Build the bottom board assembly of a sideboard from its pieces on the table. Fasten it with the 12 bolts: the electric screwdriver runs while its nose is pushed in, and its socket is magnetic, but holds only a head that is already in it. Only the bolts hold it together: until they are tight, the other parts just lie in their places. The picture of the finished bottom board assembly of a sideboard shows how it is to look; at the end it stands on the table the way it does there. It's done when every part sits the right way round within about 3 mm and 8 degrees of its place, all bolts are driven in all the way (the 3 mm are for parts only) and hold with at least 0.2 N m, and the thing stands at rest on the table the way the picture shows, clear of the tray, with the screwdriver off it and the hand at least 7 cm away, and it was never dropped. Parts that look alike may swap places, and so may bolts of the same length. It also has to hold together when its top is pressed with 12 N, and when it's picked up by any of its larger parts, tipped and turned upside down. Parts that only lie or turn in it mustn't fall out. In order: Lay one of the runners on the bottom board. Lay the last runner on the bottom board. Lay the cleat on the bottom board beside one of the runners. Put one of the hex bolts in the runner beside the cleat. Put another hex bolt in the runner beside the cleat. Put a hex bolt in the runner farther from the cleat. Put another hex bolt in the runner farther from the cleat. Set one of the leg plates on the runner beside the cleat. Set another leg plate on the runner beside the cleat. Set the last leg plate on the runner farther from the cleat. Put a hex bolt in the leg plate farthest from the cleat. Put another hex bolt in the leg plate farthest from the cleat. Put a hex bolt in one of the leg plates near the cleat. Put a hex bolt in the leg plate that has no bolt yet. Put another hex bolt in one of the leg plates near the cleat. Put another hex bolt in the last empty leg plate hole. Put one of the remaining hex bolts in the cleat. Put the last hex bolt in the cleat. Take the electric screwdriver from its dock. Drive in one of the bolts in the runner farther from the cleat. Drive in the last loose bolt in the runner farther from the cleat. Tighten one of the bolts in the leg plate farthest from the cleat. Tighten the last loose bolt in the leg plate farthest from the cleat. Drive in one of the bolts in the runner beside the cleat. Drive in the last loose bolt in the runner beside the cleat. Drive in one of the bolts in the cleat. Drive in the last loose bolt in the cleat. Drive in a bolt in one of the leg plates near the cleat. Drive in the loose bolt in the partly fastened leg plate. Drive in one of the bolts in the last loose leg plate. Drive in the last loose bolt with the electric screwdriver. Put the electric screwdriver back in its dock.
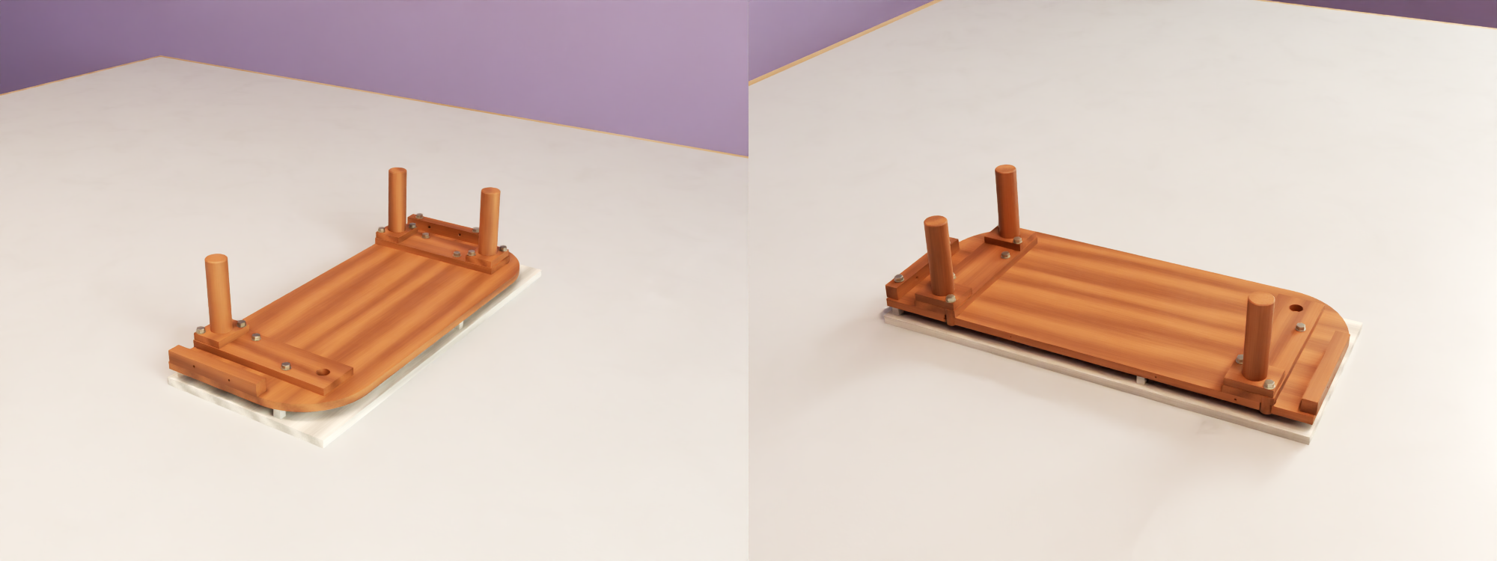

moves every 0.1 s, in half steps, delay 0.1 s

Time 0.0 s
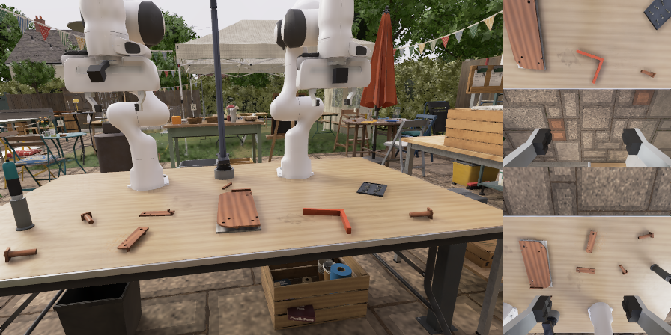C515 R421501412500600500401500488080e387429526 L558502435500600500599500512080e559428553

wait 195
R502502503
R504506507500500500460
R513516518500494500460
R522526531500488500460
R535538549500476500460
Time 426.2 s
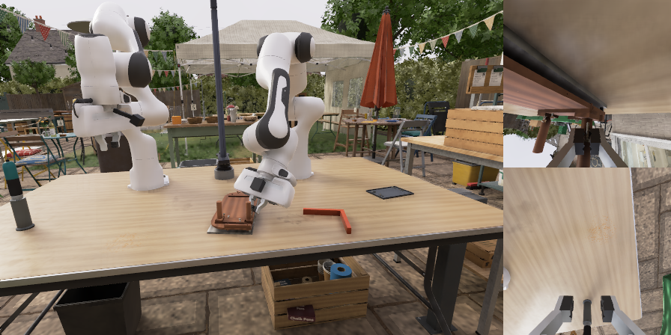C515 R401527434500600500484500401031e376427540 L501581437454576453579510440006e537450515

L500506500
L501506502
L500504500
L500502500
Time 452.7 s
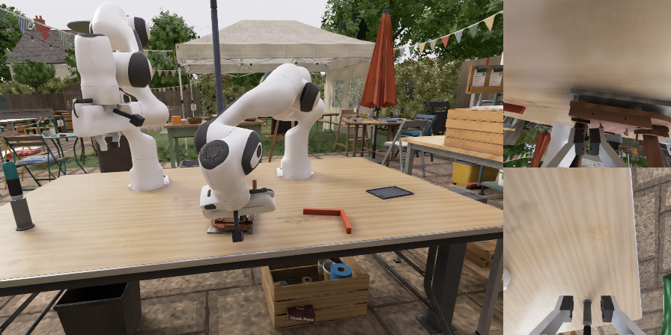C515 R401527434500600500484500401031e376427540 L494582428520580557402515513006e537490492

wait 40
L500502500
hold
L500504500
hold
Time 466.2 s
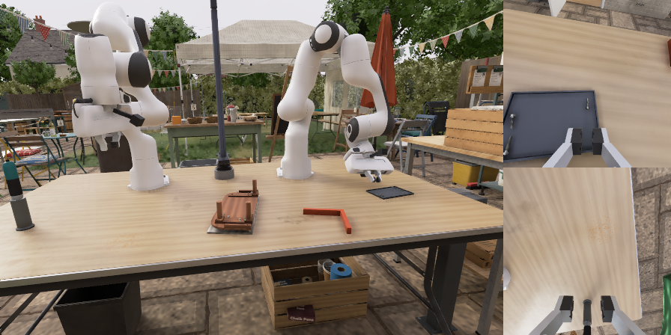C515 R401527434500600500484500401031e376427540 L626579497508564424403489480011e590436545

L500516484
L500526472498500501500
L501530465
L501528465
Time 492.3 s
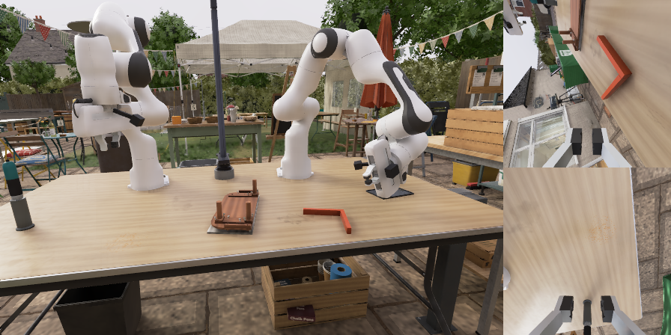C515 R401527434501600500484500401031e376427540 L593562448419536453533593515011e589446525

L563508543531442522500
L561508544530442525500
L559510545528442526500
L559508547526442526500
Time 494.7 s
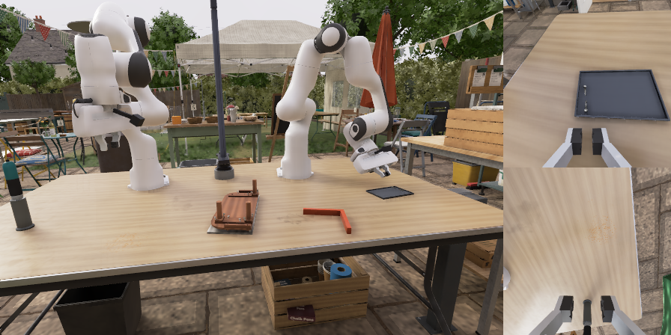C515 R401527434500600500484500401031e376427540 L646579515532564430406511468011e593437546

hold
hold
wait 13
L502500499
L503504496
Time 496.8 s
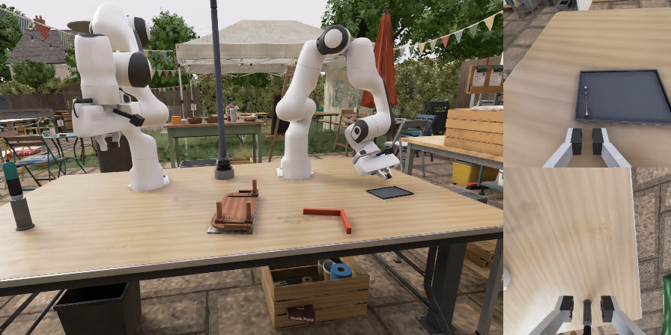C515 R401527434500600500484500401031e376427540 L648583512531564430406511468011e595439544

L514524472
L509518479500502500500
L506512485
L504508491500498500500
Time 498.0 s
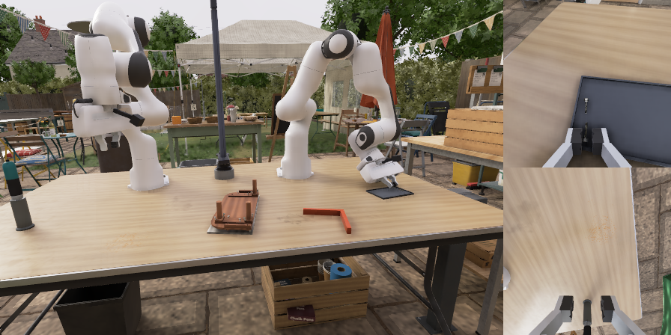C515 R401527434500600500484500401031e376427540 L650588506534565432409503458011e600444537

hold
hold
L500500500
L500500500500500500489
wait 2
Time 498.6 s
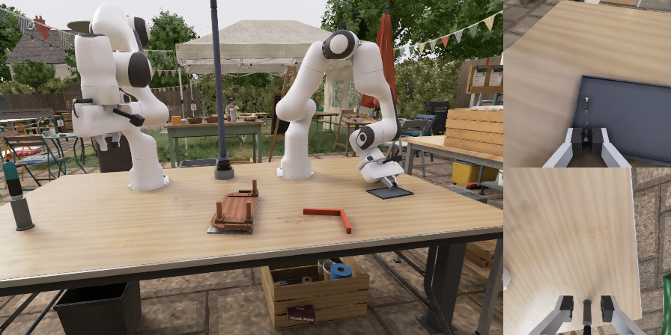C515 R401527434500600500484500401031e376427540 L650589506532565431409500459011e600445537

hold
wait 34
L500498500
L499494498
L499486498
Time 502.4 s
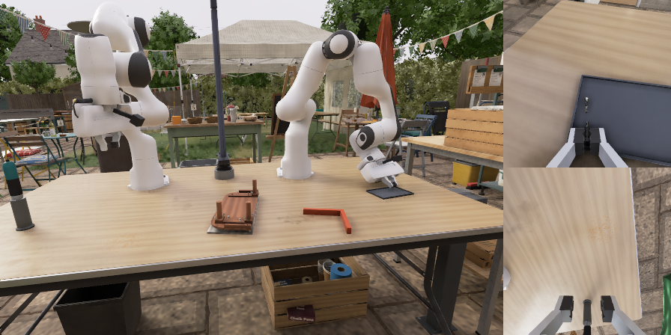C515 R401527434500600500484500401031e376427540 L650588506532565431409500459006e600445537

L498478497
L498468485500502500500
L495460471499504498500
L490458450501510493500
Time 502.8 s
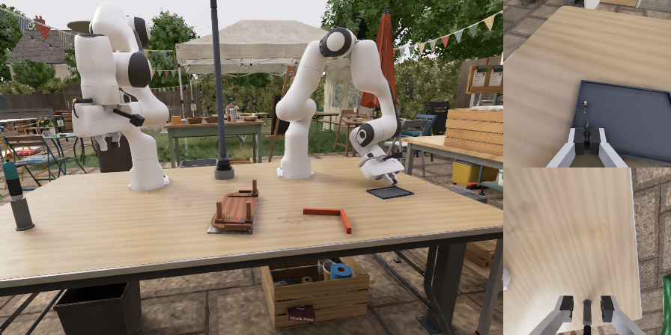C515 R401527434500600500484500401031e376427540 L650584505531565431409500459006e597442539

L483460436502520487500
L477464423505532481500
L474466421504544475500
L466472423503552469500
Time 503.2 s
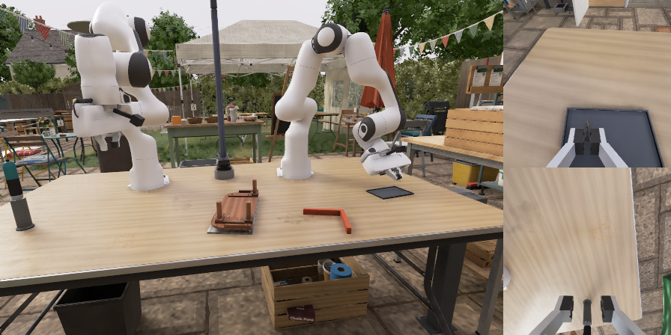C515 R401527434500600500484500401031e376427540 L647576492527563427404509472006e590438540

L464476428504556466500
L461480430503556464500
L457482432501556465500
L455484436499556466500
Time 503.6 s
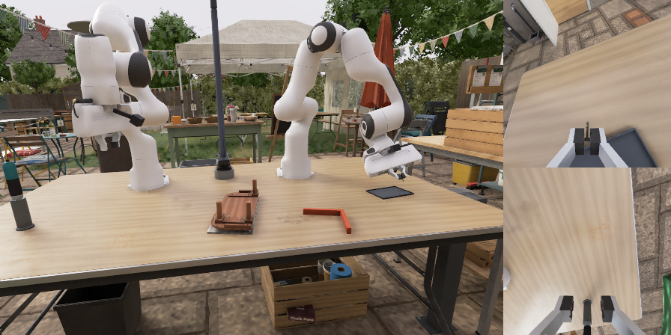C515 R401527434500600500484500401031e376427540 L640571477512561422406533511006e586437538

L452484440498556464500
L449484442496556463500
L445484444494556464500
L444486445494558464500
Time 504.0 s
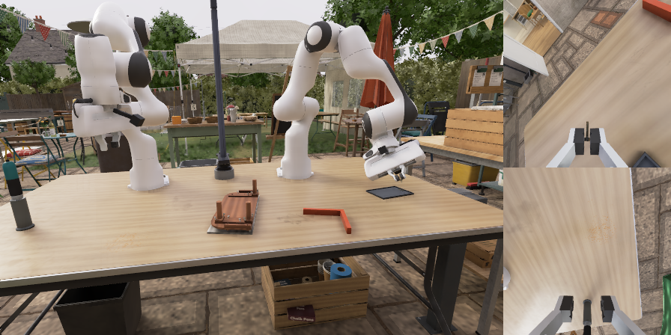C515 R401527434500600500484500401031e376427540 L630567464495559420430555545006e584437536

L440488446492558465500
L439488449492556465500
L439490452490556466500
L439488452489556467500
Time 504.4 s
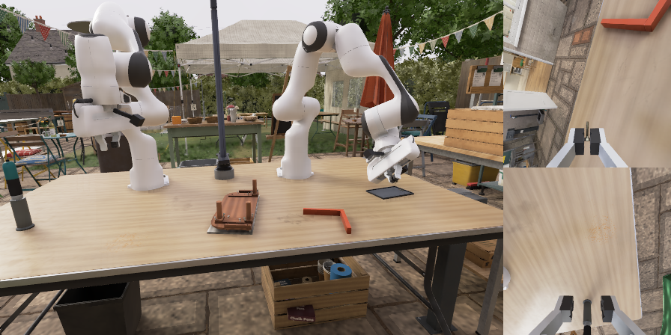C515 R401527434500600500484500401031e376427540 L618565453477559423471571564006e581438533

L437490453487558468500
L437492453486558467500
L436496456484558468500
L433496458483558470500
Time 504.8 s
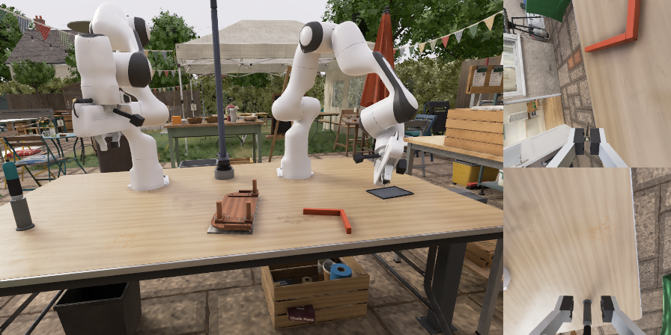C515 R401527434500600500484500401031e376427540 L605562442460560431516579560006e579439530

L432494460483558470500
L430492461482560471500
L431492463480560472500
L430496466480560472500
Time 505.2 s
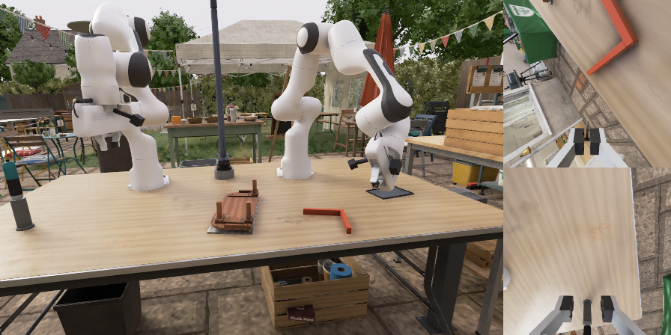C515 R401527434500600500484500401031e376427540 L591561434446563444555576533006e576440526

L429496467478560473500
L425498469479560475500
L427500472478560478500
L428500474479560480500
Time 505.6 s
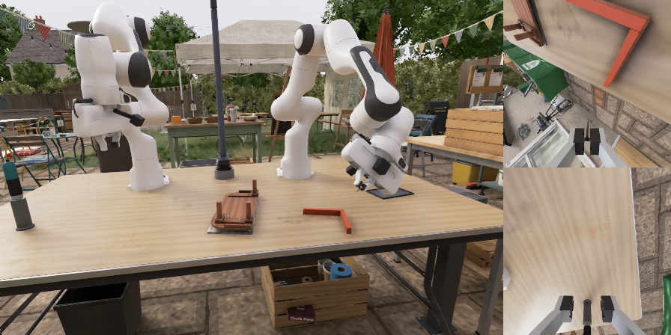C515 R401527434500600500484500401031e376427540 L576561427438567460575565493006e573442522

L430498477478560480500
L428498478478560480500
L429498480478560480500
L426502482479562482500
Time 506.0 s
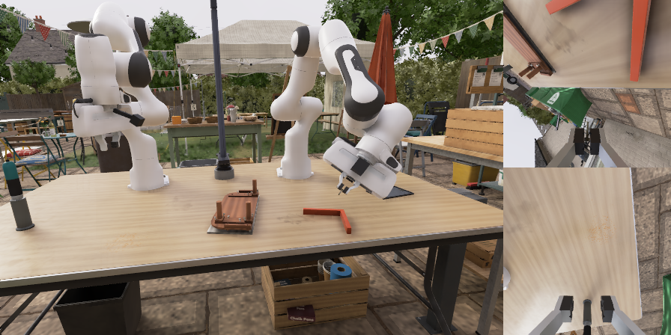C515 R401527434500600500484500401031e376427540 L561560422434572478571549450006e570445518

L428504486478562485500
L424504488479562487500
L422504489479562487500
L423502490479564487500
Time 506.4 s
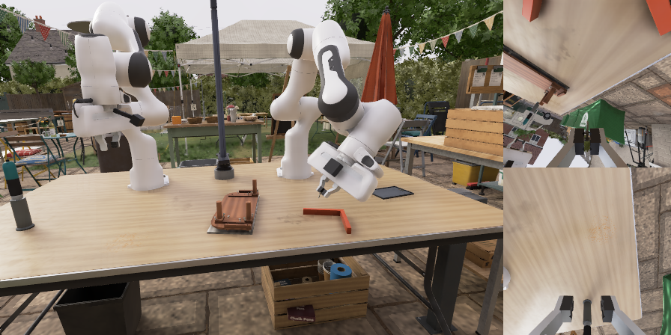C515 R401527434500600500484500401031e376427540 L546561418437578496544531416006e566448513

L425504494480564488500
L425504496481562490500
L426506498481562490500
L426506503482562492500
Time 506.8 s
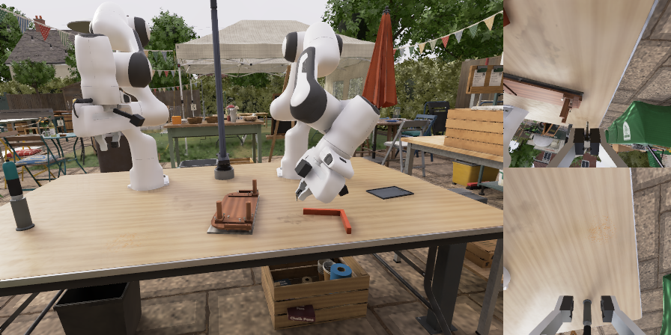C515 R401527434500600500484500401031e376427540 L530562416446583511502515401006e560452509

L425506505483562494500
L424508511484556493500
L419510516487550493500
L421514519491538496500
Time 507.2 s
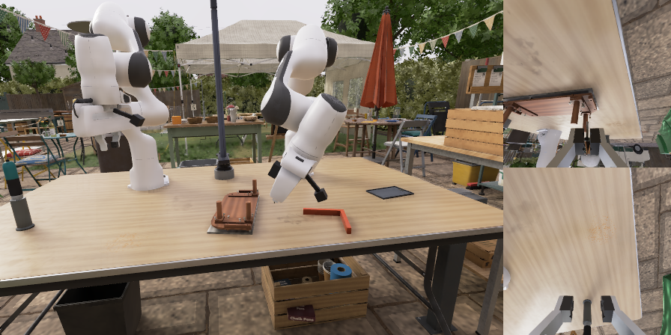C515 R401527434500600500484500401031e376427540 L514563417459588522460504409006e555455506

L429520521494526497500
L445526520495514498500
L461532517497506499500
L484536509
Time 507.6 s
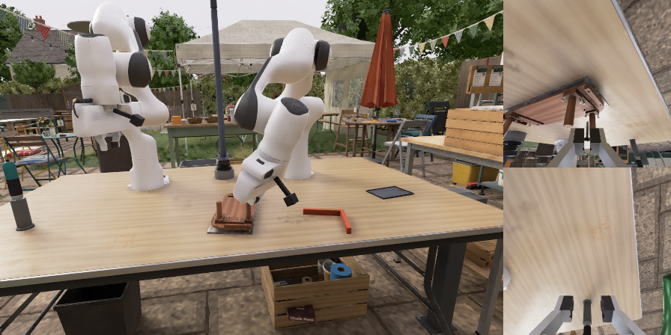C515 R401527434500600500484500401031e376427540 L499567421466591525441500419006e549457505

L493530504
L498520501
L500510500
L500504500500502500500
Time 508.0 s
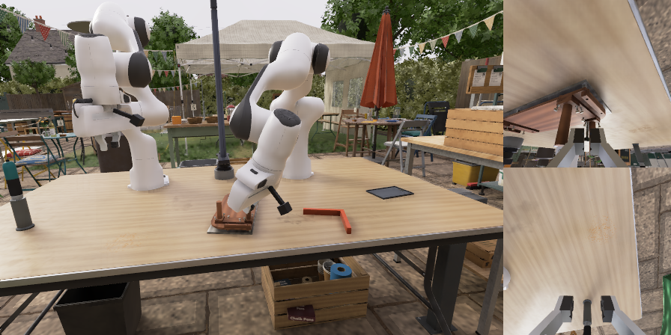C515 R401527434500600500484500401031e376427540 L497573423466591525441500420006e547460503

hold
L500500500
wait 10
L500502500
L500508500
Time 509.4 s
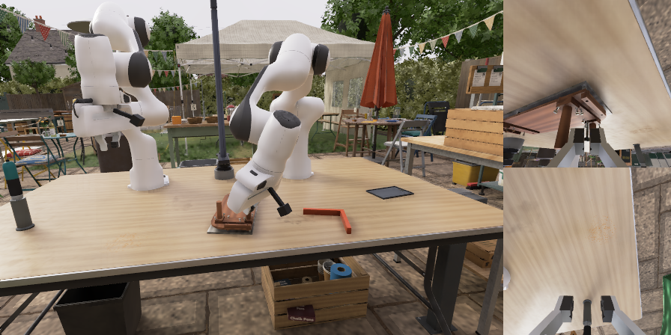C515 R401527434500600500484500401031e376427540 L497574423467591525440500420006e547460503

L498516501
L498524501502500499500
L498528501
L500524500
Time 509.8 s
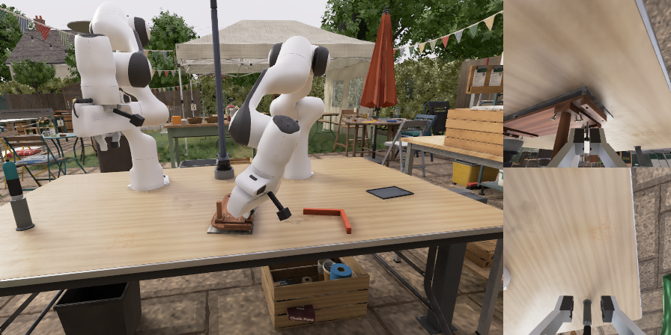C515 R401527434500600500484500401031e376427540 L497577423467591526440501420006e547462502

L500518500
L500512500
L500508500
L500504500
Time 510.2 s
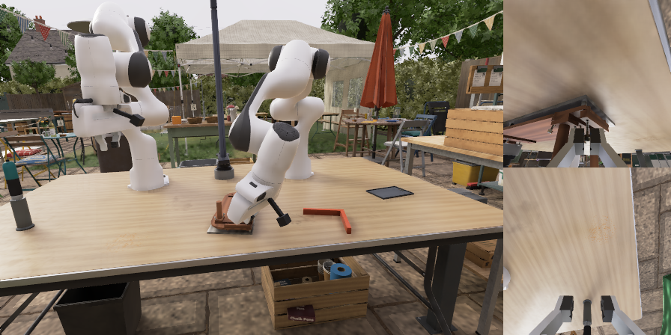C515 R401527434500600500484500401031e376427540 L497581423467591526440501420006e547465500

L500504500
L500504500
hold
hold
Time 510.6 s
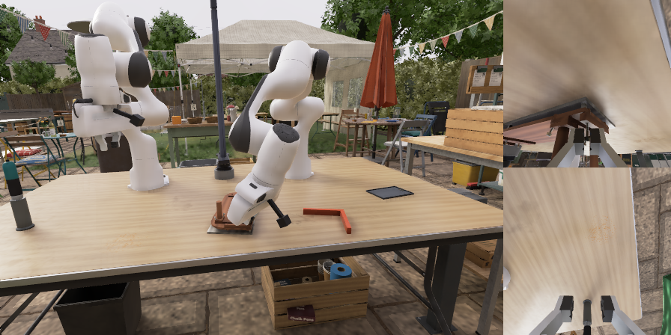C515 R401527434500600500484500401031e376427540 L497582423467591526440501420006e547465500

hold
hold
hold
hold
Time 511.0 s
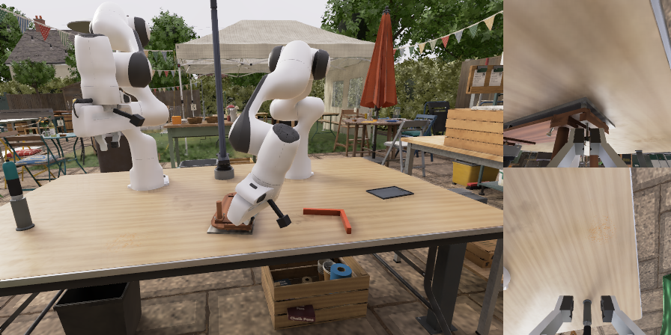C515 R401527434500600500484500401031e376427540 L497582423467591526440501420006e547465500

hold
hold
hold
hold
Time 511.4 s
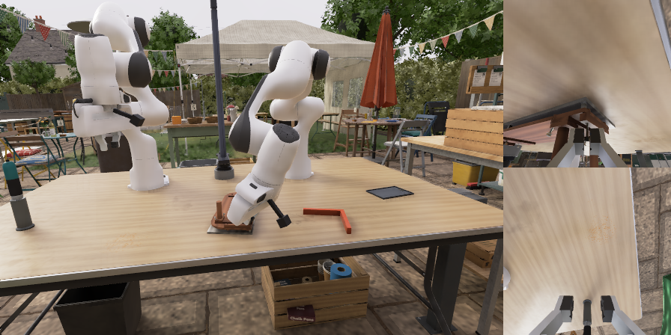C515 R401527434500600500484500401031e376427540 L497582423467591526440501420006e547465500

hold
hold
hold
hold
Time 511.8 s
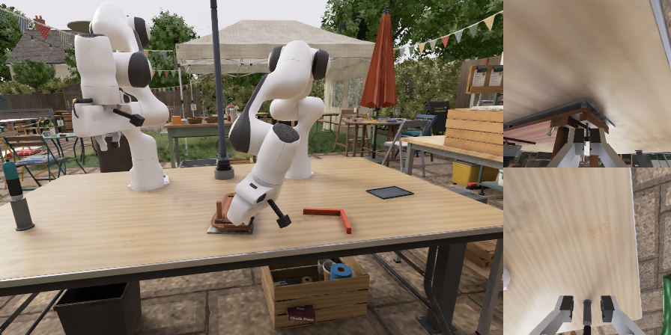C515 R401527434500600500484500401031e376427540 L497582423467591526440501420006e547465500

hold
hold
hold
hold
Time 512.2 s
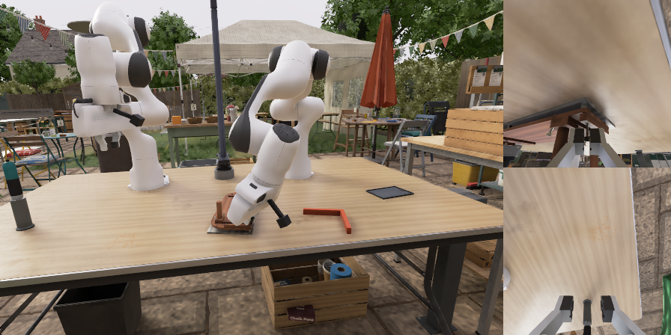C515 R401527434500600500484500401031e376427540 L497582423467591526440501420006e547465500

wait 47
L500502500
hold
L501504502
hold
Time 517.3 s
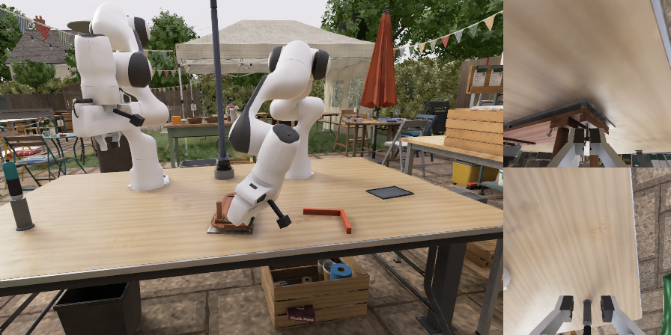C515 R401527434500600500484500401031e376427540 L497582423467591526440501420006e547465500

L500502500
hold
L500502500500500500515
L500500500500500500505
